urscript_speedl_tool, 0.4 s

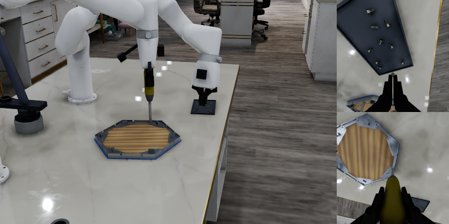R -76 434 1327, 0 100 0, -13 0 99, 34. L 128 560 1433, -14 96 -25, 86 -1 -51, 2. Camera 620, -1 39 92, 100 2 0

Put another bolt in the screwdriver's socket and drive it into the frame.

speedl(in_tool([-0.001, 0.000, 0.003, 0.01, 0.00, 0.01]), a=5) # right
rq_move(254) # right
speedl(in_tool([-0.054, -0.076, -0.062, -0.21, -0.25, 1.22]), a=5) # left
rq_move(255) # left
